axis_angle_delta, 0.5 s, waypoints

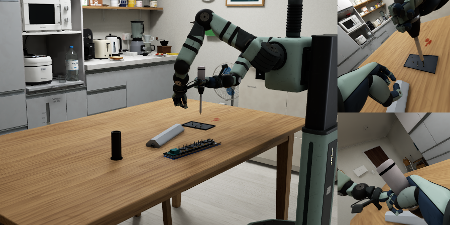R 428 185 1004, -33 94 -1, 94 33 2, 0, tips 13 41 100, 18 43 103, 4 30 97, -10 38 100. L 456 257 884, -13 -28 -95, -90 43 0, 2, tips 14 -29 90, 15 -50 92, 6 -36 62, -9 -34 55. Base. Camera -771 1829 1326, 63 -75 -23, -76 -65 1

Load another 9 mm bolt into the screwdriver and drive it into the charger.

right position: 0.0 -0.2 0.1; rotation: -0.87 -0.50 0.03 0.3; thumb: 0.9 2.3 -1.3; index: -0.2 -2.3 -1.6; middle: 0.0 -0.2 -0.2; ring: 0.1 -0.3 -0.2
left position: 0.0 -0.2 0.0; rotation: 0.99 0.15 -0.07 0.1; gripper: 0.2; thumb: 0.0 0.0 0.0; index: 0.0 0.0 0.0; middle: 0.0 0.0 -0.1; ring: 0.0 0.0 0.0
base: -1.0 2.8 0.0
